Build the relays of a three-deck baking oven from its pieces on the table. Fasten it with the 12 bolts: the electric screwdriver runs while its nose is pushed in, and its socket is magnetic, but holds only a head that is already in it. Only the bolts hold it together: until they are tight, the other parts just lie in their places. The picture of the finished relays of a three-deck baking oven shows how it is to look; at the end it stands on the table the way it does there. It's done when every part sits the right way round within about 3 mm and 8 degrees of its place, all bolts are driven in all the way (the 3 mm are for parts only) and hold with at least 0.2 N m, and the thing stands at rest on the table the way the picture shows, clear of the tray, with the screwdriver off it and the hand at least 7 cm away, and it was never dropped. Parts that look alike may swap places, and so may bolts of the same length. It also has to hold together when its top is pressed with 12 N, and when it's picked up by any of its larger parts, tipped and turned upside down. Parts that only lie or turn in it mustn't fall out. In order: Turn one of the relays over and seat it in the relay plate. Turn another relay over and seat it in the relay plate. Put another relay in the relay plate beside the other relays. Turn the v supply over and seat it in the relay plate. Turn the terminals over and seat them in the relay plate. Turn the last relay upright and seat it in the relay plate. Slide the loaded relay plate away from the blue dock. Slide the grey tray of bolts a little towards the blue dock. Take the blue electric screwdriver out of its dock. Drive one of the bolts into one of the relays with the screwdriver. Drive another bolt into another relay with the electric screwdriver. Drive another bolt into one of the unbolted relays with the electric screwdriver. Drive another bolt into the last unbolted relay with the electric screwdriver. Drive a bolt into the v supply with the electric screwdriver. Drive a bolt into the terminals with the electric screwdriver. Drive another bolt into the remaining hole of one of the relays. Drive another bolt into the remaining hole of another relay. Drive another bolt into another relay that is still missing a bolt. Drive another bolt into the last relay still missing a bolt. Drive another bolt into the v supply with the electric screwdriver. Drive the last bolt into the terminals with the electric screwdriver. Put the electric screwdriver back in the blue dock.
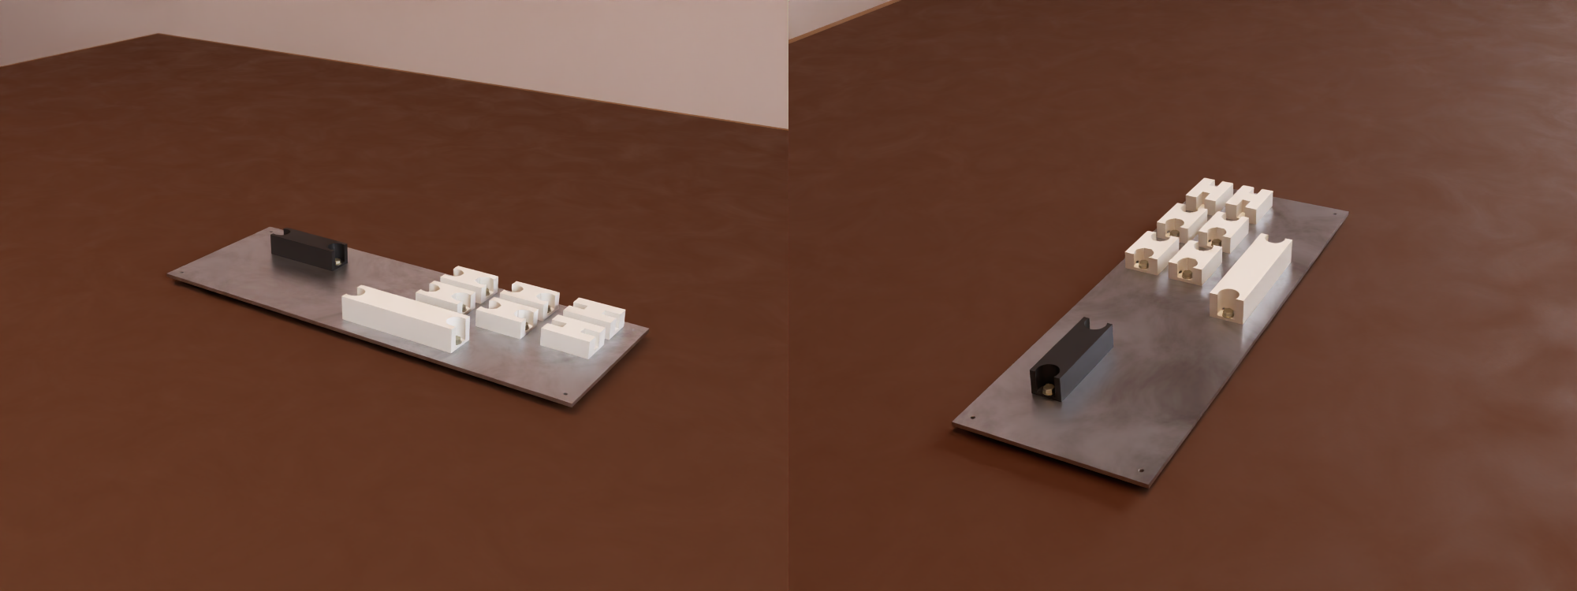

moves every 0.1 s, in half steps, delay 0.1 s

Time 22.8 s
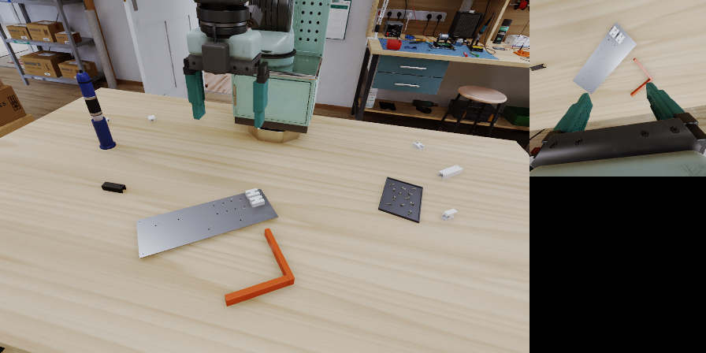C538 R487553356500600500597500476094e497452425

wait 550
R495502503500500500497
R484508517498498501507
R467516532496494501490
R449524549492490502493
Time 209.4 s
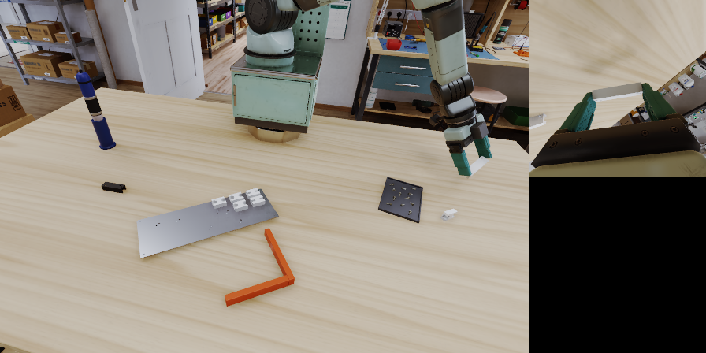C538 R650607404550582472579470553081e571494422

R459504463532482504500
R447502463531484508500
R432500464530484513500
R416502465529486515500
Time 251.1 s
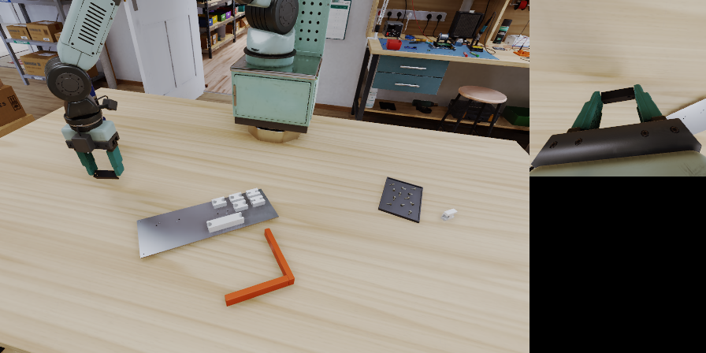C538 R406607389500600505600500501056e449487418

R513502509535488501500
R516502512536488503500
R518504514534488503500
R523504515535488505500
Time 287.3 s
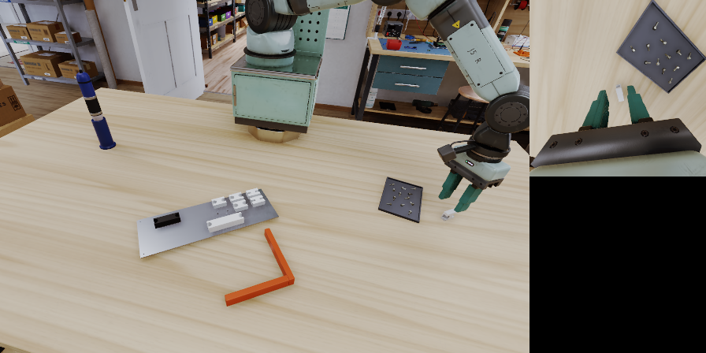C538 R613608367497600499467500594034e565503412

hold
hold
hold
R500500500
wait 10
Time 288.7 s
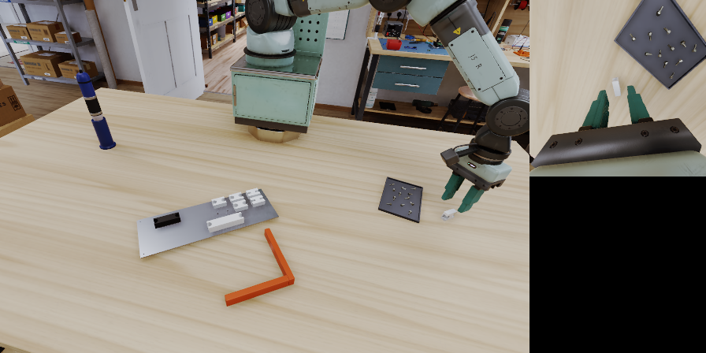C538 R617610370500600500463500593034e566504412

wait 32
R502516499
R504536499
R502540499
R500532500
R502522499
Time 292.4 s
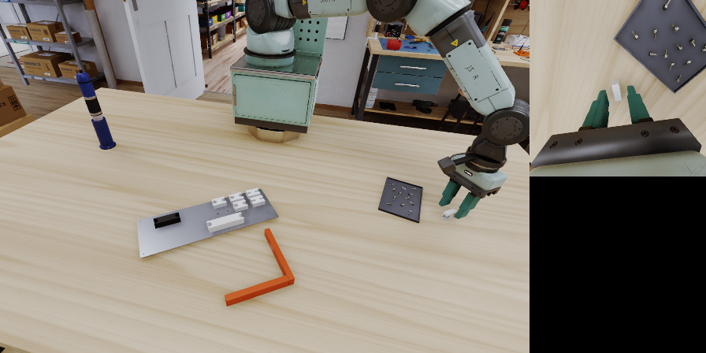C538 R617616369499600500463500593034e567509412

R502516499
R499508498
hold
hold
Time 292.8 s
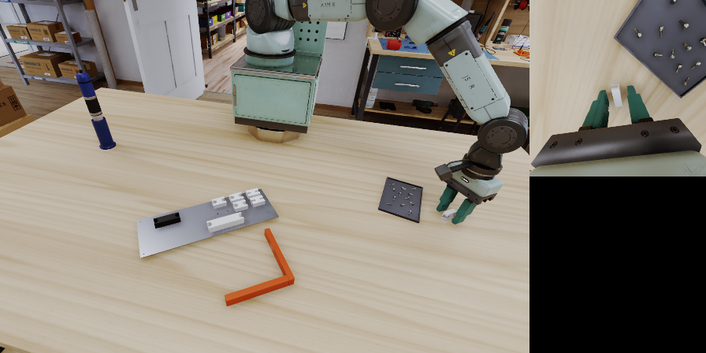C538 R618620369500600500463500593034e568512411

R500500500500498500466
hold
hold
hold
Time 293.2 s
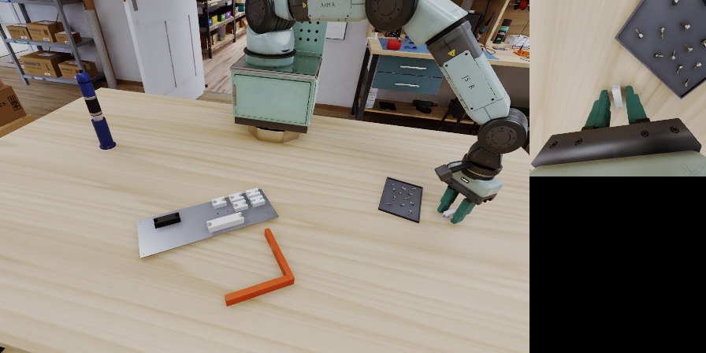C538 R617620369500600500462500592022e568512411

hold
hold
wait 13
R501494502
R499470504500502500500
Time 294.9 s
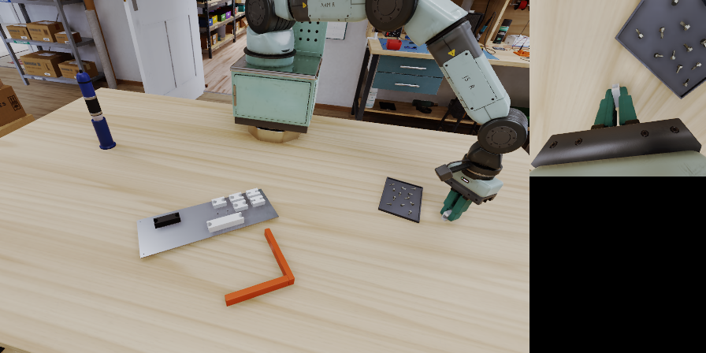C538 R617620369500600500462500592011e568512411

R497450513499506498500
R485460545500514500500
R476478579501522502500e508422537
R470492597501526502500
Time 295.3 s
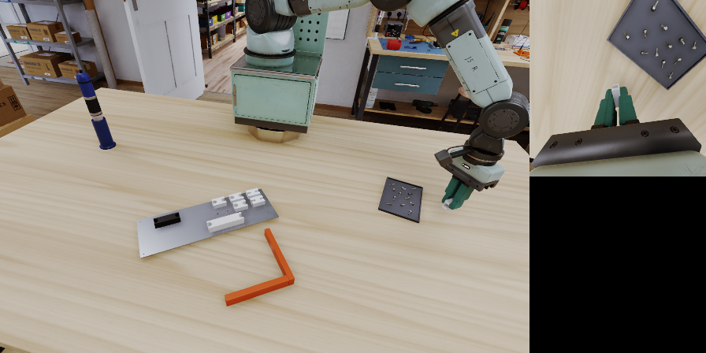C538 R616612374500600500467501594011e567502414

R470498603502528499500
R469502601502530499500
R471500601501530502500
R472500603501528502500
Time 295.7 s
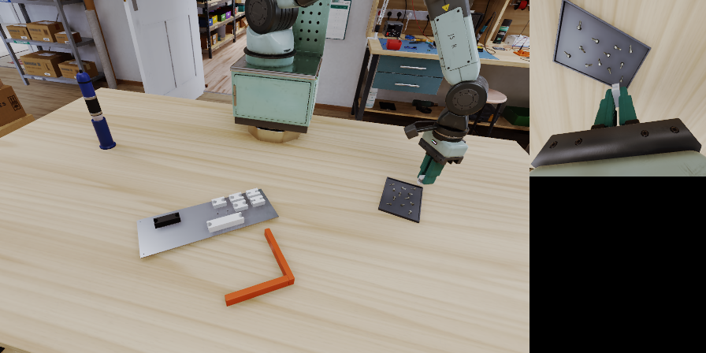C538 R609611395500600500488500599011e569487424

R473502598501528502500
R474510588501524502500
R478520572500520500500
R488530540502512499500
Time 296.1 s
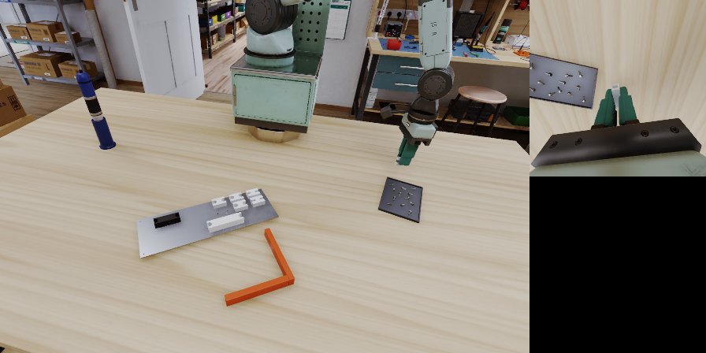C538 R603612417499600500509501600011e573480436

R497534511
R501530502
R502522499
R500510500
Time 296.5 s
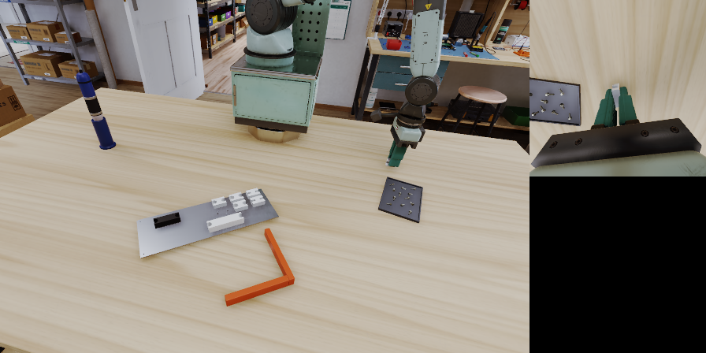C538 R602619422499600500514500599011e577484437

hold
hold
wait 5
R500504500498500501522
hold
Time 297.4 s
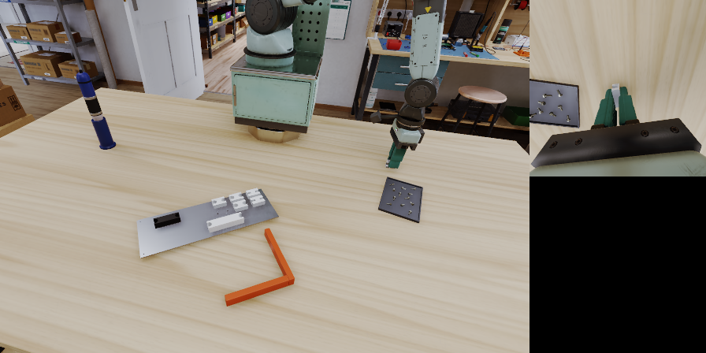C538 R602620422499600500514500599011e577485437

R500502500
hold
hold
hold
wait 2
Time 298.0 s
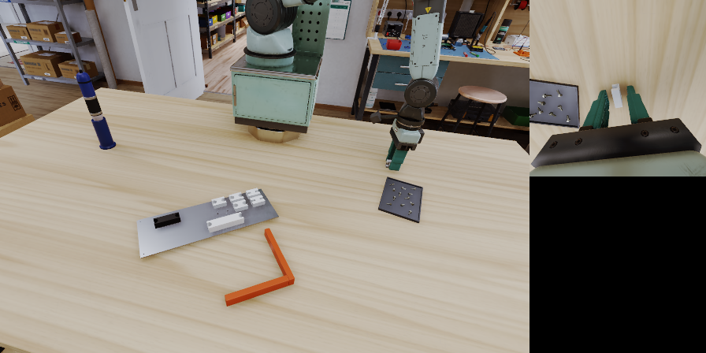C538 R602620422499600500514500599033e577485437

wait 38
R500486500
R500462500
R503444497501496498505
R508440492500488494500
R513452488499478490506
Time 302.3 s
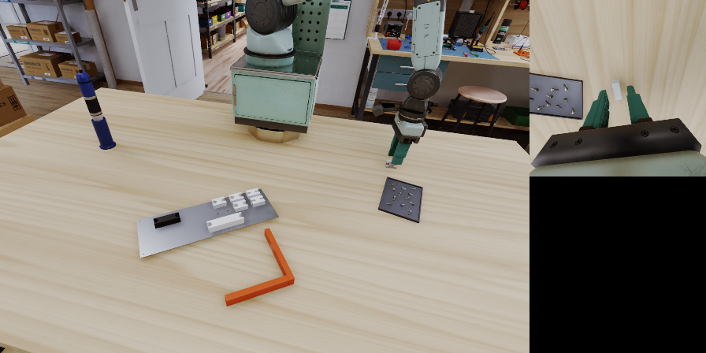C538 R602613422500600500513500599033e574479438

R519472487499470488500
R521490484500468485503
R523498484502466485500
R523500484502466485503
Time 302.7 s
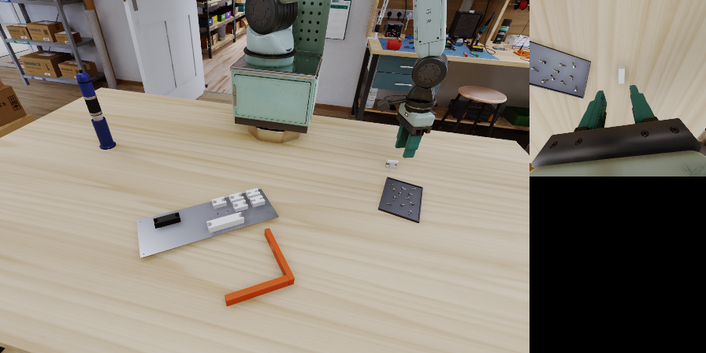C538 R606606419509600500493500600042e567474434

R521502484504466484500
R517502487504466484503
R516502490505466486500
R514502490507466486500
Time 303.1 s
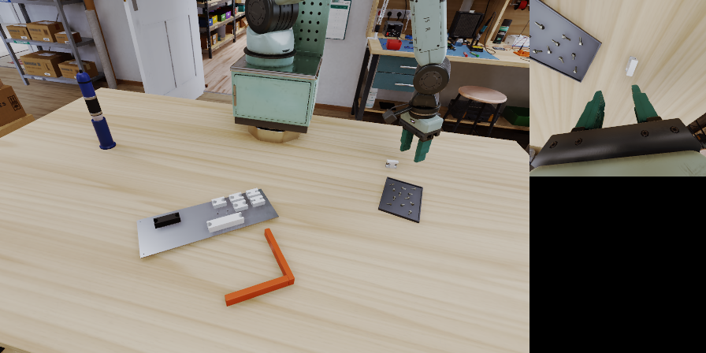C538 R610606416519598507467500594048e560478422

R509502494507468486500e457528447
R505500495508468485504
R502500499509466487500
R498500501509466487500
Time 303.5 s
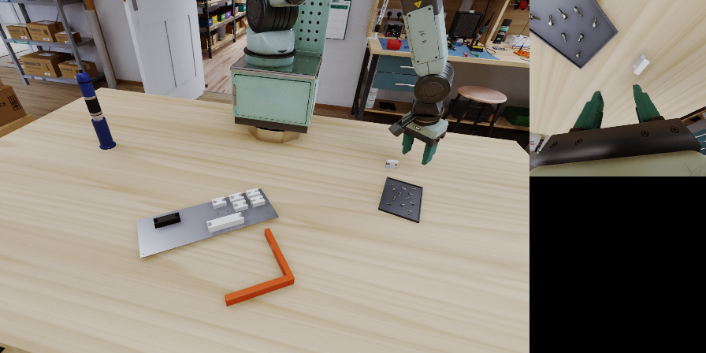C538 R612607414526595518444500583052e550484410

R495502503511466489500
R493502504511468489500
R489500507512466491500
R484500509512466491504
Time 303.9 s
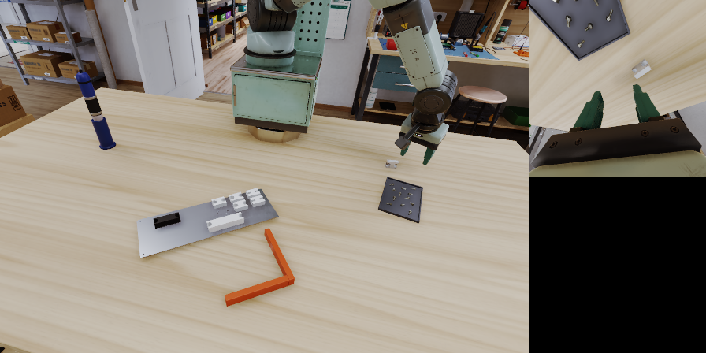C538 R611607415528591532425500566052e540493400

R480500511514466490500
R478500512514468492500e476540480
R478500512515466494497
R476500513515466494500
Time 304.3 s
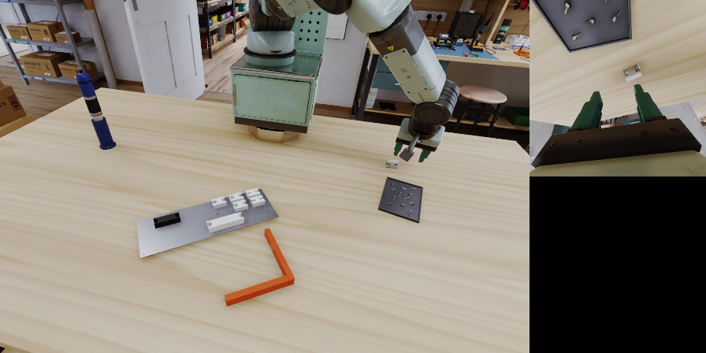C538 R607607417523585547411500545056e533502394

R476502511514466496500
R478508512514468496500
R484516509510478497500
R487518506508486500500
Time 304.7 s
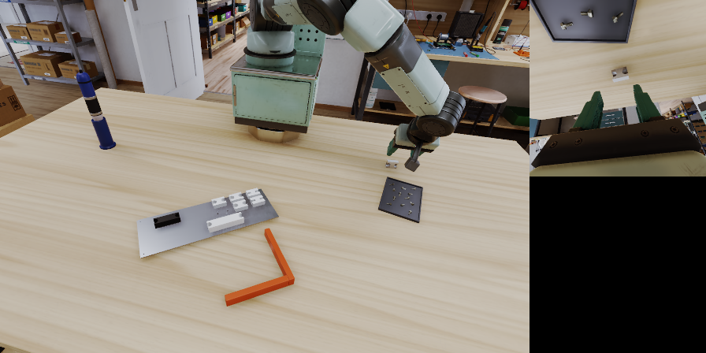C538 R602607419512579561402500520054e531511391

R495510503
R501504502500498500500
hold
hold
